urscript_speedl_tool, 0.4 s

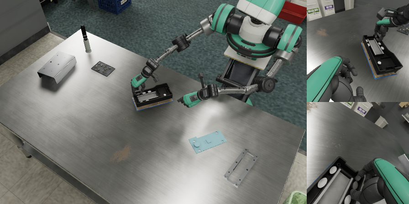R -102 1284 1127, -1 100 0, -92 -1 -39, 12, tips 15 28 124, 16 66 125, 6 44 70, -10 41 62, -22 40 56. L 185 1226 1035, -12 79 60, 91 -15 38, 16, tips 17 -25 107, 17 -69 108, 6 -43 74, -9 -40 66, -22 -39 60. Base. Camera 1349, 0 77 63, 100 1 0

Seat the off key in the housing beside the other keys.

speedl(in_tool([0.001, -0.001, 0.005, 0.00, 0.00, 0.00]), a=5) # right
rq_move(221) # right
set_thumb([0.000, 0.000, 0.000]) # right
set_index([0.000, 0.000, 0.000]) # right
set_middle([0.000, 0.000, 0.000]) # right
set_ring([0.000, 0.000, 0.000]) # right
set_little([0.000, 0.000, 0.000]) # right
speedl(in_tool([0.000, 0.000, 0.000, 0.00, 0.00, 0.00]), a=5) # left
rq_move(213) # left
set_thumb([0.000, 0.000, 0.000]) # left
set_index([0.000, 0.000, 0.000]) # left
set_middle([0.000, 0.000, 0.000]) # left
set_ring([0.000, 0.000, 0.000]) # left
set_little([0.000, 0.000, 0.000]) # left
set_base([0.000, 0.000, 0.000])
